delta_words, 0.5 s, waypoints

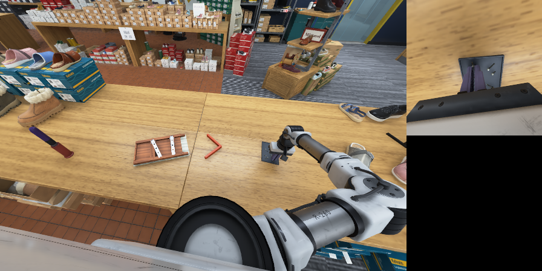R 409 684 404, 1 100 0, -99 1 15, 5. Base. Head 9 50. Camera 704, 0 77 64, 100 0 0

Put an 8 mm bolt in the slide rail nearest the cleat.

R left 2 down 4 tipaway 0 open 15 B500500500
